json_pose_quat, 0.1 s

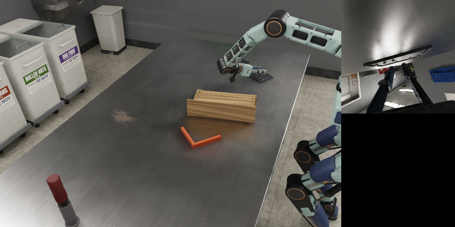R 475 -288 35, -51 -77 -39, 84 -55 0, 28. Base. Camera 193 1237 859, 41 -70 -59, -88 -46 -6
{"arm": {"position": [0.475, -0.288, 0.035], "rotation": [0.262, 0.733, 0.396, -0.487], "gripper": 0.028}, "base": [0.000, 0.000, 0.000]}

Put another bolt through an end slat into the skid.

{"arm": {"gripper": 0.011}}
